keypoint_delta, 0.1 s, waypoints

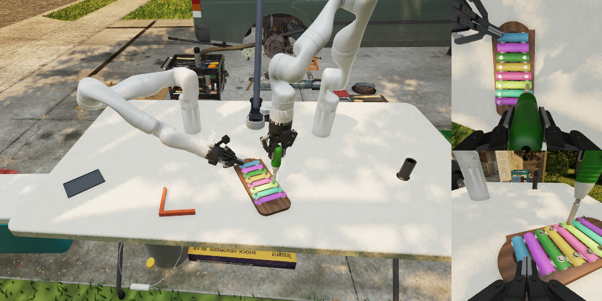R 30 746 857, 89 46 -1, -1 0 -100, 0. L 164 607 741, 0 100 0, 94 0 33, 36. Camera 790, -2 62 78, 100 3 0

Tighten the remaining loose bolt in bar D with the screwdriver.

R500504499498503500498503500 L501487497490500499509501505
